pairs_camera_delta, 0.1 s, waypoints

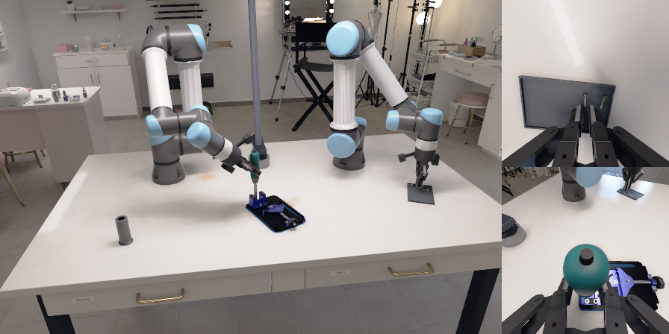R 7 8 1411, 65 42 64, 53 36 -77, 35. L 683 58 1542, 2 90 44, 22 -43 87, 10. Camera 785, -3 -90 -44

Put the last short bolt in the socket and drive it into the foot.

R: position x=+0 y=+2 z=+2 rotation rx=-0.4 ry=-0.1 rz=+0.2 grip=-10 | L: position x=+0 y=+0 z=+0 rotation rx=+0.2 ry=-0.5 rz=+0.8 grip=+1
